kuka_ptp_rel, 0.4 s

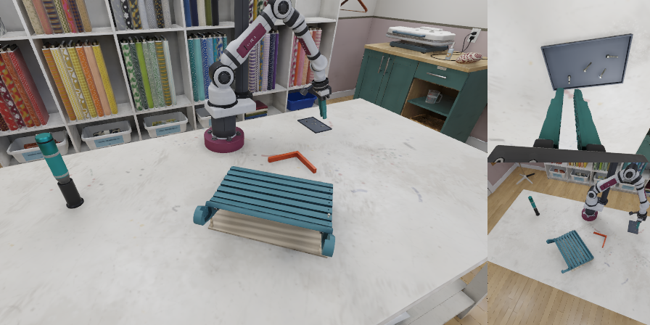R joints -84 40 103 -8 24 2, 54 474 65, 4 28 -96, -97 23 3, 15. Camera 926 -336 564, -75 35 -56, 42 91 0

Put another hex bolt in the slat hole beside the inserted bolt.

PTP_REL {A1 -0.02, A2 1.03, A3 1.91, A4 1.81, A5 -4.93, A6 -3.01}
